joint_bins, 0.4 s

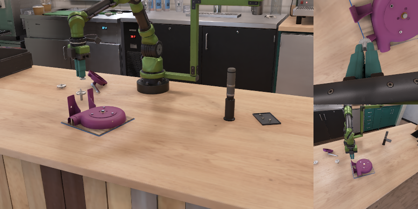R joints 4 24 -16 87 -17 82 -24, 434 -121 190, 1 0 -100, 35 94 0, 8. Camera 1647 825 614, -84 -41 -36, -43 90 -2

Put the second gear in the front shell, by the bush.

129 130 141 126 124 125 85 15
